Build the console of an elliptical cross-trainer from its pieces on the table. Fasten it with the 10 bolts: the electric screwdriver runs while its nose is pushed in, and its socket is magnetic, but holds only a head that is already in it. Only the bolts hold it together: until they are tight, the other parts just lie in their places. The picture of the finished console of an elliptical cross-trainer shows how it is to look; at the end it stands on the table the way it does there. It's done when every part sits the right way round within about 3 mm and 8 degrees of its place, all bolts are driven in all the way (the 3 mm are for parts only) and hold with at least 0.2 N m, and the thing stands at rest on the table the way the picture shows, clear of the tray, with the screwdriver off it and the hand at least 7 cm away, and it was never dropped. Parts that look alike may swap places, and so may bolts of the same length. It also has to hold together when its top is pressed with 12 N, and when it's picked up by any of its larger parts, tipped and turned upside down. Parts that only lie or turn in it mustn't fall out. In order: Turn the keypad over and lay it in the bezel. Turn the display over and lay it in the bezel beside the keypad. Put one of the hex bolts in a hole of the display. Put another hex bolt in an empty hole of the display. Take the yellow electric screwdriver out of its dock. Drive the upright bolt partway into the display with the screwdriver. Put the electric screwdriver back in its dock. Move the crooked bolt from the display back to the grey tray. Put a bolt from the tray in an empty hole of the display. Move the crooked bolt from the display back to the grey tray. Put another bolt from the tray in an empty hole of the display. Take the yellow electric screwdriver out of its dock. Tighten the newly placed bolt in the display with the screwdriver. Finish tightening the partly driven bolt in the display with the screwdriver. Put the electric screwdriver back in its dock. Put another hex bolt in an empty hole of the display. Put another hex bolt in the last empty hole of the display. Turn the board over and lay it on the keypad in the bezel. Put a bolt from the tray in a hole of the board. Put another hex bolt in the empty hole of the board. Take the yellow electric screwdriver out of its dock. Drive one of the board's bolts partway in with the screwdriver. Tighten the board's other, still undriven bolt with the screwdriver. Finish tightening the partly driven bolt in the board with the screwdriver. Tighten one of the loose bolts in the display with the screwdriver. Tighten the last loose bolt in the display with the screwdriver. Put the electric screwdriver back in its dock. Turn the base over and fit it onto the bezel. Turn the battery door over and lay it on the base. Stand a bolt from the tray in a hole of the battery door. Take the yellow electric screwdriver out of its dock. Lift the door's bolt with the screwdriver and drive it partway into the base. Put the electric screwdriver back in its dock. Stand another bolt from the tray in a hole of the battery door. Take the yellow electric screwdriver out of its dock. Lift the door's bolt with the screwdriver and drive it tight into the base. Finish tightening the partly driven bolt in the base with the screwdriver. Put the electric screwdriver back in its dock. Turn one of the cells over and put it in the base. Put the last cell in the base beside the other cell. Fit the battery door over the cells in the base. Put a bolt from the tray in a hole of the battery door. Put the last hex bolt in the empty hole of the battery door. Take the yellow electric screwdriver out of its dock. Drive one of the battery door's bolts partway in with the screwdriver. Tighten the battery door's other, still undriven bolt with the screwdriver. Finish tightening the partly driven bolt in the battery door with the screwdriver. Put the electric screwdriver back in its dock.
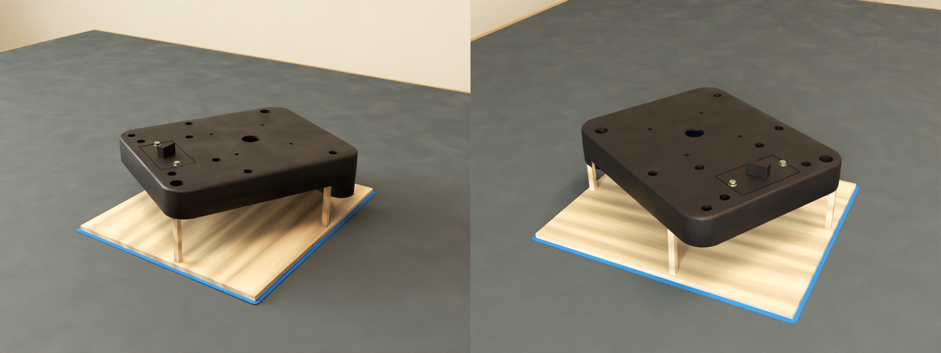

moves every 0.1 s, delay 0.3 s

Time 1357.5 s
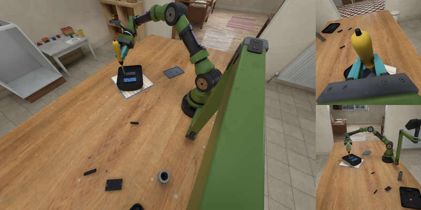C554 R440583398463553424410500543033e516531391

R501505501
hold
hold
hold
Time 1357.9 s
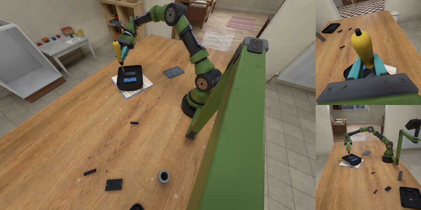C554 R440584398463553424410500543033e516532392

hold
hold
hold
hold
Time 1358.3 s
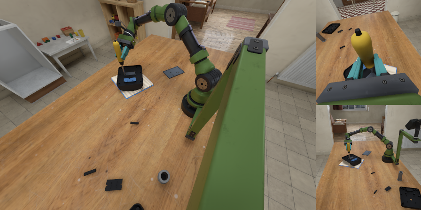C554 R440584398463553423410500543033e516532392

hold
hold
R501503500
R500500500
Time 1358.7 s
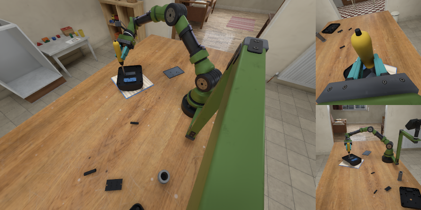C554 R440584398463553423410500543033e516532392

R500499500
hold
R500501501
hold
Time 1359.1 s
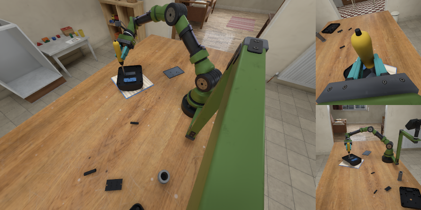C554 R440584398463553424410500543033e516532392

hold
hold
hold
hold
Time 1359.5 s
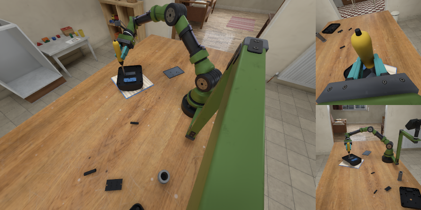C554 R440584398463553424410500543033e516532392

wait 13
R500502500
R500503500
R501504500
R501505499
R501505499
hold
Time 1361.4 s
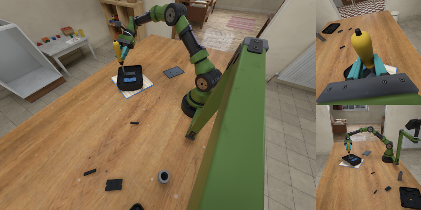C554 R440584398463553424410500543033e516532392

R500504500
hold
R500504500
hold
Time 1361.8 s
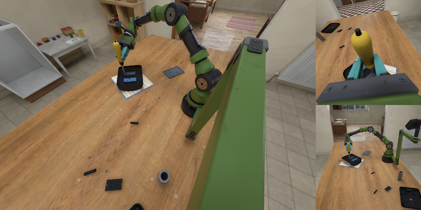C554 R440585398463553424410499544033e516532392

hold
R501505500
hold
hold
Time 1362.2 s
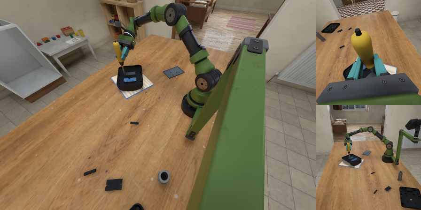C554 R440585398463553424410499543033e516532392

hold
hold
hold
hold
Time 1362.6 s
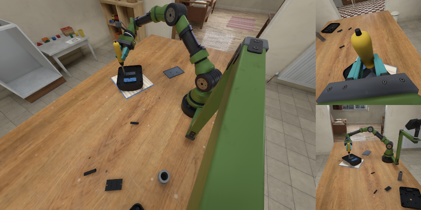C554 R440585398463553424410499543033e516532392

R500505500
hold
hold
hold
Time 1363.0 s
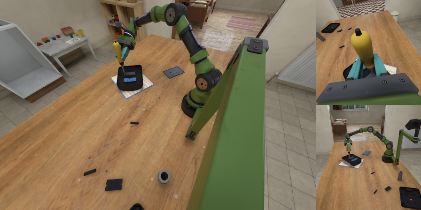C554 R440585398463553424410499543033e516532392

R501504500
hold
hold
hold
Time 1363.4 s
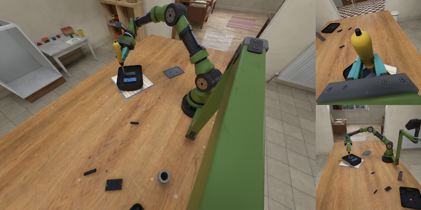C554 R440585398463553424410499543033e516532392

R501504500
hold
hold
hold
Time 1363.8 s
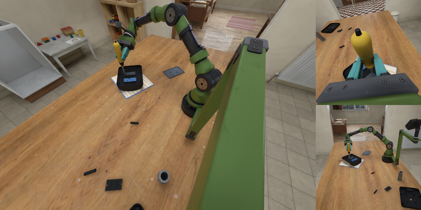C554 R440585398463553424410499543033e516532392

hold
hold
hold
hold
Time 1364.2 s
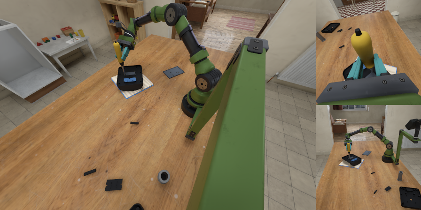C554 R440585398463553424410499543033e516532392

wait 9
R501499500500499499500
R501487500500496500500
R501482500500495500500
R500484500
R499493499
hold
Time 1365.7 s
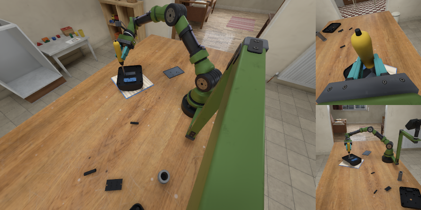C554 R440583398465553423409499541033e516532392

hold
hold
hold
hold
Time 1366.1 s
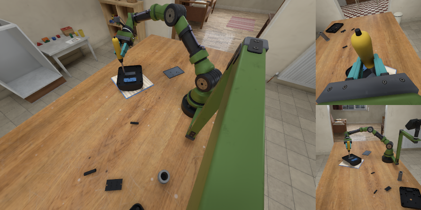C554 R440580398466553422408499539033e516532392

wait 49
R500496500
R500492500
R501488500
R501484500
R502484498500499500500
R503488493500498500500
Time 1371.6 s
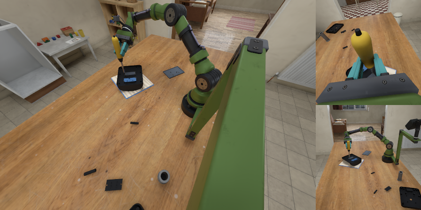C554 R440577398466553422408499539033e516532391

R506493484499497500500
R510496474499495500500
R514498465500493500500
R518499458500491500500
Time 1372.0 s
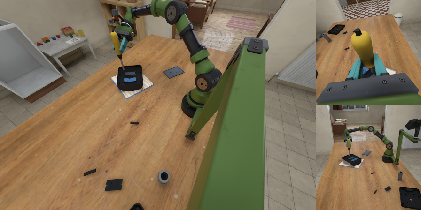C554 R441572397467553422407499538033e517530390

R520499454500490500500
R520498453500490500500
R520498452500490500500
R520498452500490499500
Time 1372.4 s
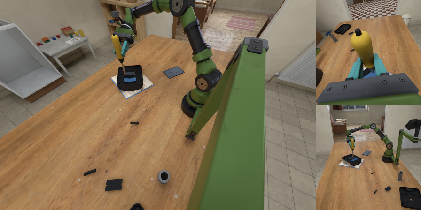C554 R447571382475553419404499529033e521521383

R521499453500490499500
R522500454500490500500
R522501454499490500500
R520502454500490500500
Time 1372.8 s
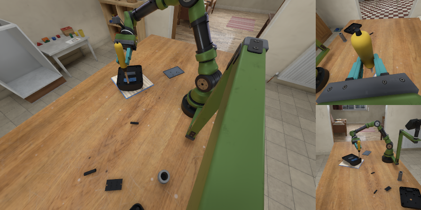C554 R456571361487553416401499514033e526512373

R519502454500490500500
R518500455500490500500
R519499454500491500500
R520498452499491499500
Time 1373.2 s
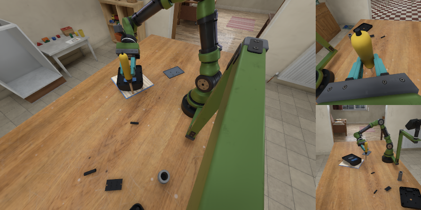C554 R466572338501553415400499498033e531506361

R521499454500490499500
R521501456500490500500
R520500456500491500500
R519498455500491500500
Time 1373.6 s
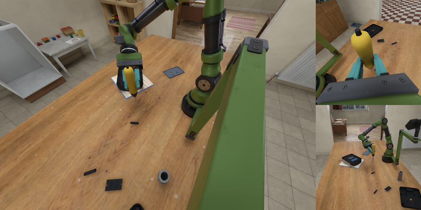C554 R474572320512553416401499485033e534504355

R520496454499491500500
R520496453499491500500
R519497453500490500500
R519498453500490500500
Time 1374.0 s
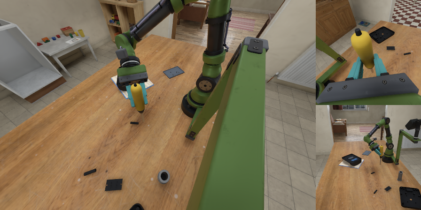C554 R483572300524554419404500471033e536502349

R520499454500491500500
R520500454500491500500
R519500456499491500500e482505496
R517499459499492500500
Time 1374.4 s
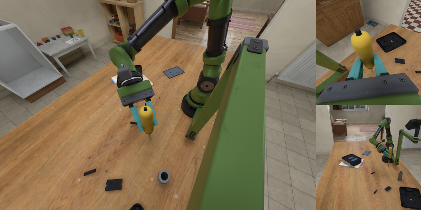C554 R492571279536554424410500457033e535502345

R514499466500494500500
R510500476500496500500
R505502485499497500500
R503504491
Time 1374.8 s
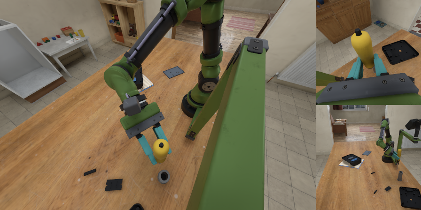C554 R502572257548554430418500443033e527505341

R501505496
R500504499
R499503500
hold
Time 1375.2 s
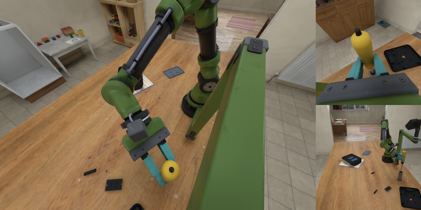C554 R504573251550554432420500440033e524506340

hold
R500499501
hold
hold
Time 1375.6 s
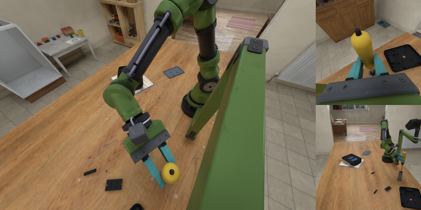C554 R504574251550554432420499441033e523507340

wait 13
R500502500
R500508501
R499516501500499499500
R498524501
R498529500500500500500
R499531499
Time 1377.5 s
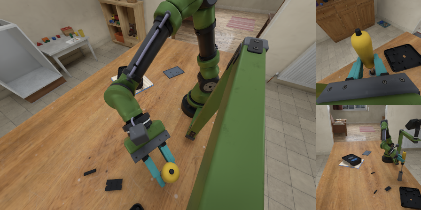C554 R505576251550554432420500441033e522507340

R500529499
R501524501
R500517502
R500511502
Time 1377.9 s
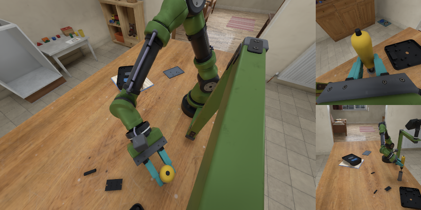C554 R504588251551553432420500440033e514512339

R500507501
R500505500
R500504499500500500529
hold
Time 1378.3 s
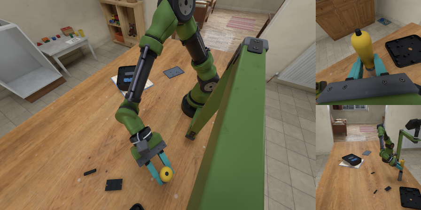C554 R504597251551554432420500440033e509515339

hold
hold
hold
hold
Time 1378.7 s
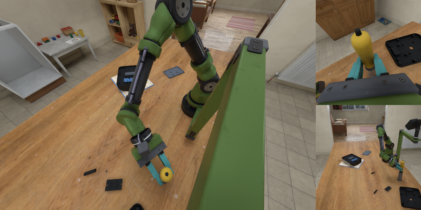C554 R504599251551554432420500440033e507516338

hold
hold
hold
hold
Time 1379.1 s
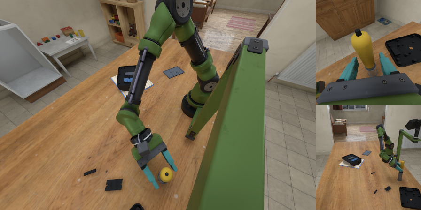C554 R504599251551554432420500440062e507516338

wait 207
R499499501
R494494508
R489487516
R486476519
R488465518
R493458512
R497456505500499500503
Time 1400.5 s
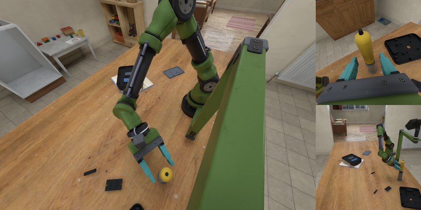C554 R501594256550554432420500440062e509515340

R498460500501497502500
R497468497503495504495
R496479492504492508500
R494489488505490511492
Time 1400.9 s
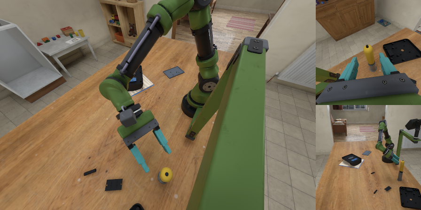C554 R498576260550554433420499440062e520508343

R493496487506489512500
R492500489506488513486
R491502490506488513500
R490504489505488513497
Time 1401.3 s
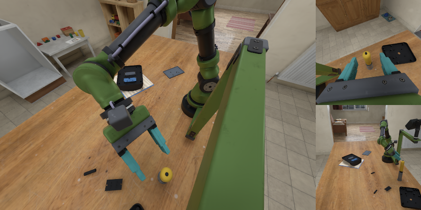C554 R496568257550566444429494430061e522507340

R490505489504488513500
R490506489504488513497
R490508488504488513500
R490509488503488513497
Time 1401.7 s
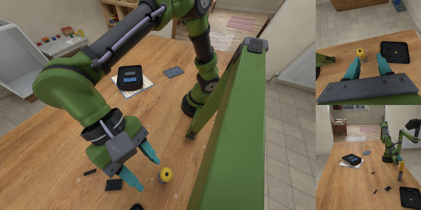C554 R492569252545579459445488417048e517510334

R490510488502488514500
R490511487502488514497
R490512487502488513500
R489513488502488513497
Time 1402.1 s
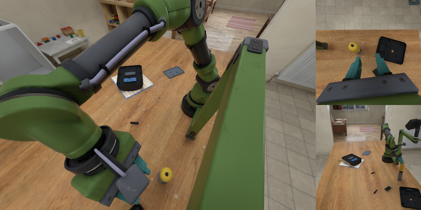C554 R487573247535589471465484408042e513514327

R488515488502487514500
R489516488501487514497
R490516488500487513500
R491516488500487513500e495507493
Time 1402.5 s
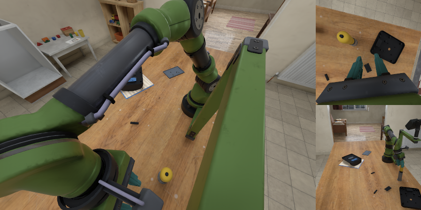C554 R483578241520596479487482403036e511517320

R490518487500487513500
R489519487500488513500e492509495
R490520487499487513500
R490520488499487513500e492508496
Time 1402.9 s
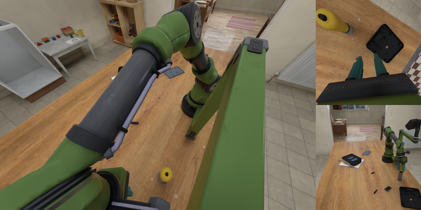C554 R478586236504598483510482402033e510520315

R490520488499487512500
R489521487499487512500e493509495
R489523486499486512500
R490526486499486512500e489514495
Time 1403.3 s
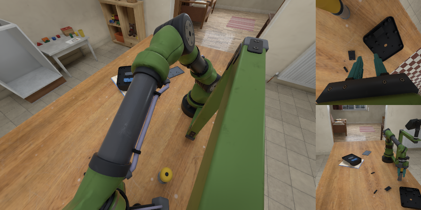C554 R474595230489598481533486407033e507524313

R490527486498487512500
R491527486498487511500e490515495
R494524487498489510500e490515495
R495520490498492507500
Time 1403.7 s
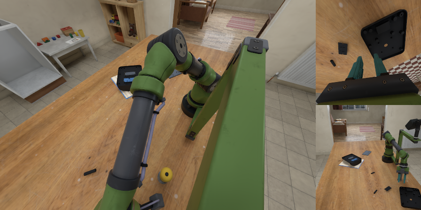C554 R469605224476594476553492416033e503529310

R497514493499494505500
R498509496500496504500
R499506498500497502500
R499504499e495505502
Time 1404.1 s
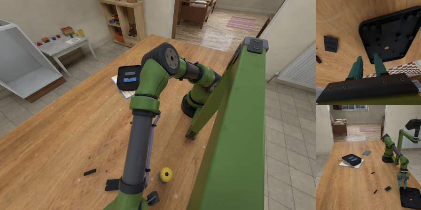C554 R466615219468590469566498425033e499535308

R499502499
R499501500500500501500
hold
hold
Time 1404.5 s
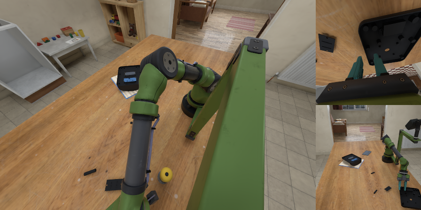C554 R466618218467589468569500428033e498537307

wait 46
R500502500
R500509500
R501516501
R501519501e493512499
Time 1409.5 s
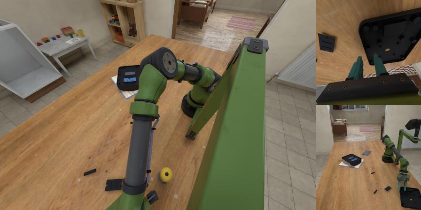C554 R465618218466588468569500428033e498537307

R500518500
R500514500e493511500
R501509499
R500506500
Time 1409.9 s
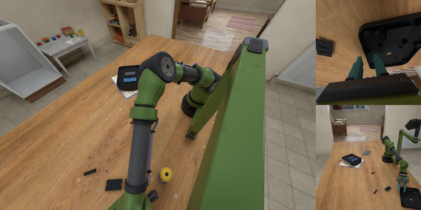C554 R466624218466588468569501428033e497540306

R500504500
hold
R500500500
R500500500499500500467
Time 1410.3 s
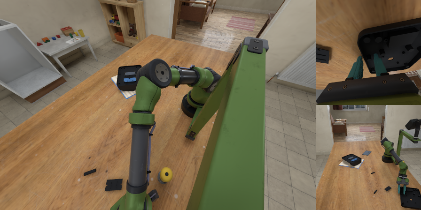C554 R466628218466588468569500428033e495544306

hold
hold
hold
hold
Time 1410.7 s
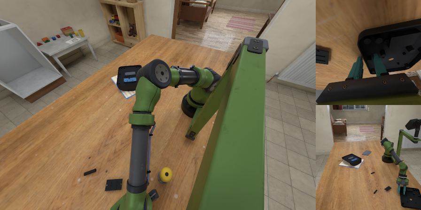C554 R466629218466588468569500428033e495544306

hold
hold
hold
hold
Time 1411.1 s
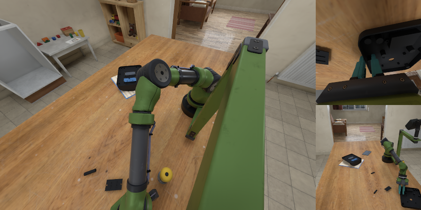C554 R466629218466588467569500428019e495544306

hold
hold
hold
hold
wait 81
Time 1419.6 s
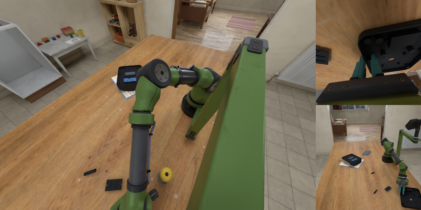C554 R466629218466588467569500428019e495544306

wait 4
R499497500
R499488500
R496479505500502500500
R491476520500505499500
R485477534500507499500
R481480541500509500500
